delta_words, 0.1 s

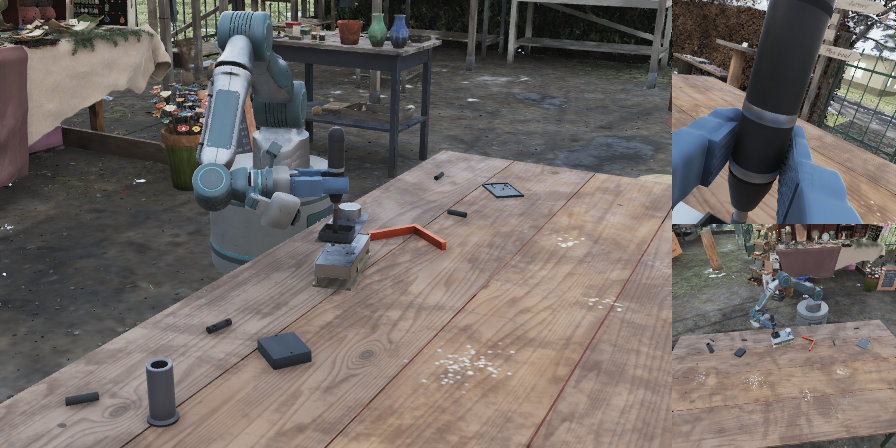R 15 485 1543, 100 0 10, 10 2 -100, 30. Base. Camera 703, 0 34 94, 100 -1 0

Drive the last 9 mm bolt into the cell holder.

R left 1 up 15 near 1 tipaway 0 close 30
